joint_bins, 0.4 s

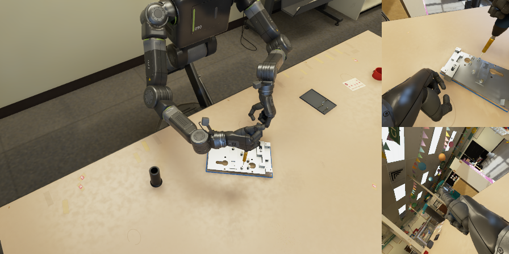R joints 44 23 -18 61 128 -52 -3, 632 -140 248, -6 99 13, 99 4 16, 0, tips 67 94 79, 21 37 75, 5 33 71, -11 28 65, -28 40 74. L joints 54 14 -57 91 37 -81 83, 516 -40 80, -17 -47 -86, -93 -21 30, 5, tips 17 -32 106, 18 -62 108, 6 -43 74, -10 -40 66, -21 -39 59. Torso joints 273. Base. Camera 1072 -720 1057, -54 35 -77, 54 84 0

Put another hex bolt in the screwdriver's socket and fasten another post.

127 128 128 129 127 130 127 0 128 128 128 128 128 128 128 128 128 128 128 128 128 128 128 137 97 119 87 112 127 136 15 128 128 128 128 128 128 128 128 128 128 128 128 128 128 128 128 128 128 128
